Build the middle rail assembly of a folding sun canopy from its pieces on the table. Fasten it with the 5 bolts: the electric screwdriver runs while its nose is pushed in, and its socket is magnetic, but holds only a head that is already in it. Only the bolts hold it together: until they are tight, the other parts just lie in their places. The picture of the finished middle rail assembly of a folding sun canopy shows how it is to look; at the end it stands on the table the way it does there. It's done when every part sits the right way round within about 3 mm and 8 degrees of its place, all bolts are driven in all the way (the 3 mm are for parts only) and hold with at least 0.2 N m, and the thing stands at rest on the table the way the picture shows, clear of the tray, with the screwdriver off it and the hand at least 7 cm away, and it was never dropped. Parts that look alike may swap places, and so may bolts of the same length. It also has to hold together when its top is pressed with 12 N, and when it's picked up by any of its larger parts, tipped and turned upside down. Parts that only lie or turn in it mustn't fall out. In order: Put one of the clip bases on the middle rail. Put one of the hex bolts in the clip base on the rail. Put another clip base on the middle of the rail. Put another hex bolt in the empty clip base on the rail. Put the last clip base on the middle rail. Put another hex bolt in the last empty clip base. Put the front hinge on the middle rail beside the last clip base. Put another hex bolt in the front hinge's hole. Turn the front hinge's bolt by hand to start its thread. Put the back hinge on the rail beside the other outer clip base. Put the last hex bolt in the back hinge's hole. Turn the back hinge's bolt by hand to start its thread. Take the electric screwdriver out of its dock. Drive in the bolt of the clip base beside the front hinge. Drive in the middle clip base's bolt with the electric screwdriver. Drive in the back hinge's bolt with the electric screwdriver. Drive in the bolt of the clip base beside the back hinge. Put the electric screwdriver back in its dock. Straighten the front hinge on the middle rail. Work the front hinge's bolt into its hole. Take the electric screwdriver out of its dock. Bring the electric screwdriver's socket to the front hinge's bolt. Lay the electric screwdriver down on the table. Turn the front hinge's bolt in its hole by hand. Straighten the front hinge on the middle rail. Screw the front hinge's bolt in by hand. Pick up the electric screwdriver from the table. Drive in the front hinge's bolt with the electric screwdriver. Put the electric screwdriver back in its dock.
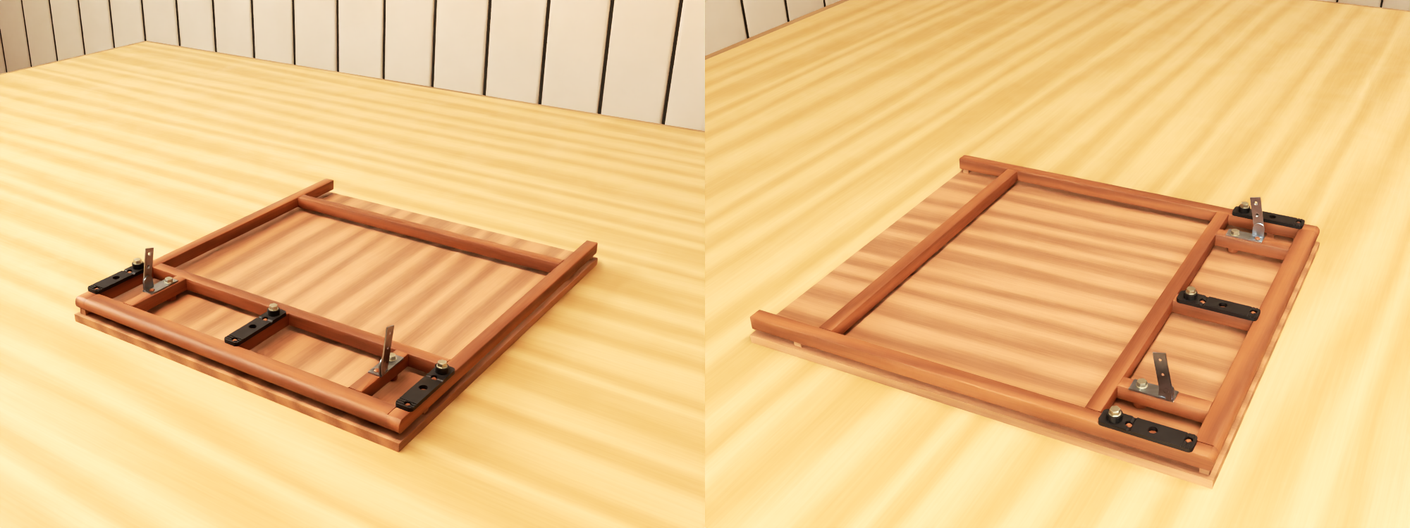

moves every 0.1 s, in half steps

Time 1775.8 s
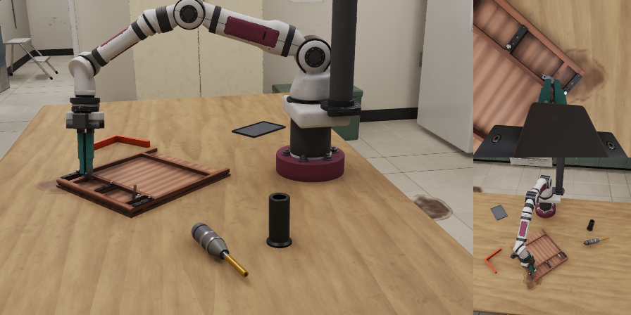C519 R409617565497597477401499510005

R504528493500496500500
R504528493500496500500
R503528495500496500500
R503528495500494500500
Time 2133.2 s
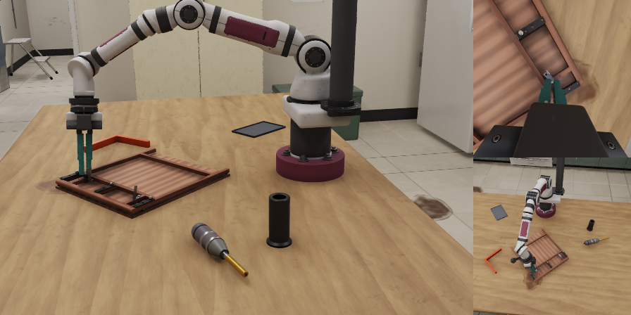C519 R409617563496597478403491477005

R505526495500496500500
hold
R505526495500496500500
hold
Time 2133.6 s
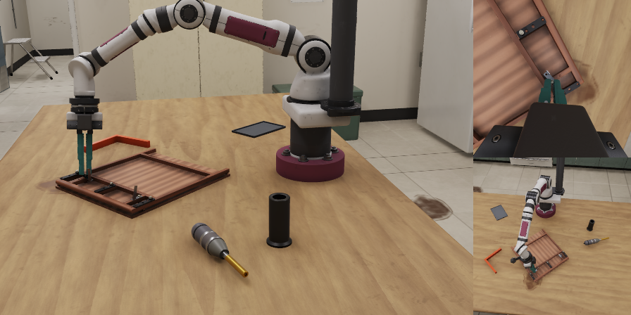C519 R409617563496597477403490476005

R505526495502494498500
hold
hold
R505526495500496500500
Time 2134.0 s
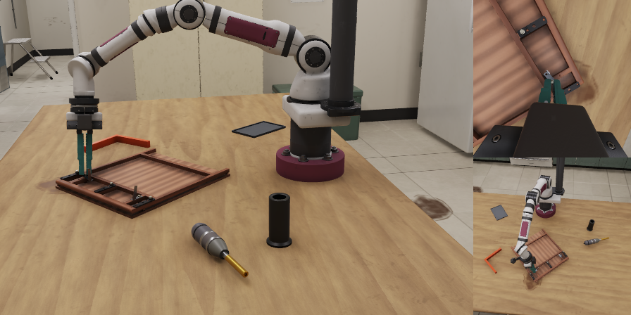C519 R409617563496597478404490474005

hold
R505526495500496500500
hold
R505526495502494498500
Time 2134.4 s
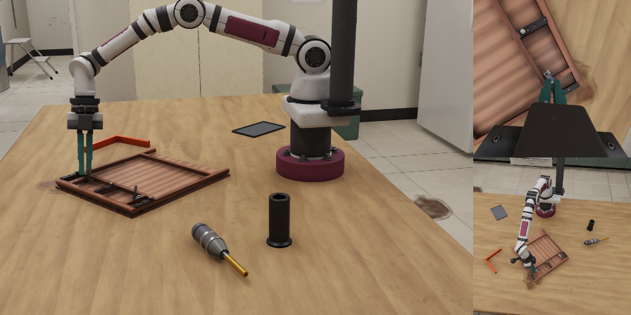C519 R409617563495597477404489473005

hold
hold
R505526495500496500500
hold
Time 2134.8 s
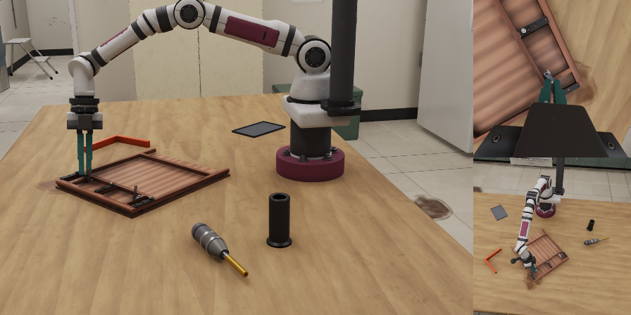C519 R409617563496597477405489472005

R505526495500494498500
hold
hold
R503526495502496500500
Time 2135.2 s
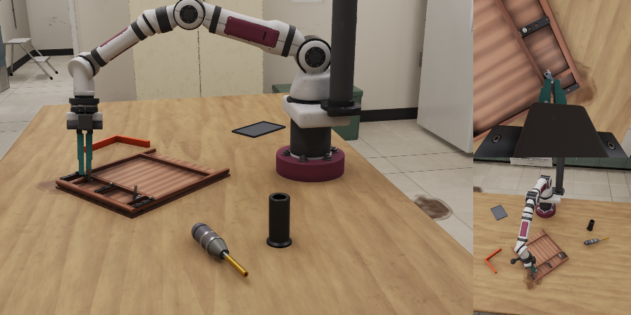C519 R409617563496597477405489470005

hold
R503526495500496500500
R503526495500496500500
hold
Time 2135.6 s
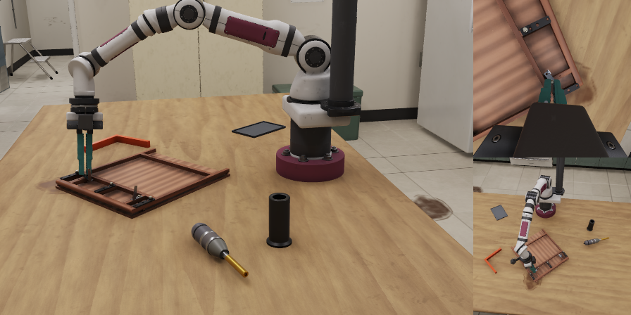C519 R409617563496597477406489469005

R503526495502494500500
hold
R505526495
R505526495500496498500
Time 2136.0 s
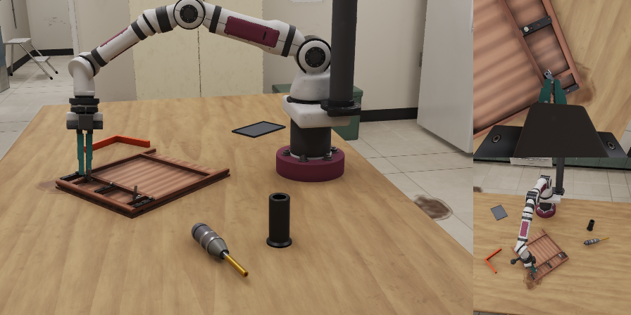C519 R409617563496597477406488467005

hold
R503526495502496500500
R503526495502496500500
hold
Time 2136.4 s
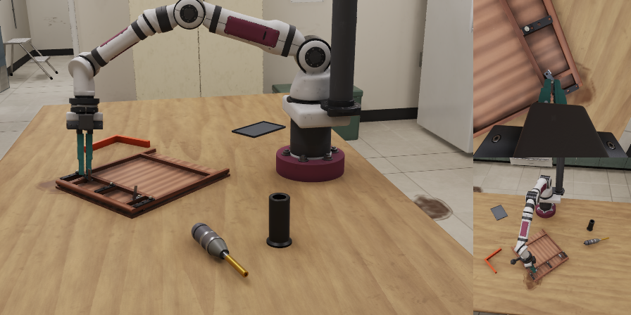C519 R409617563496597478407488466005

R503526495500496500500
R503526495500494500500
hold
hold
